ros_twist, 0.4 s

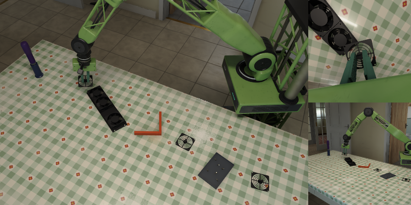R 947 2 75, 14 11 -98, 98 15 16, 16. Base. Camera 625 967 1084, -3 -62 -78, -100 4 0

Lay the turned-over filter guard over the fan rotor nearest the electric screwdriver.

twist: {linear: {x: -0.054, y: 0.041, z: -0.010}, angular: {x: 0.25, y: 0.05, z: -1.27}}
gripper: {position: 0.000}
cmd_vel: {linear: {x: 0.000, y: 0.000}, angular: {z: 0.000}}
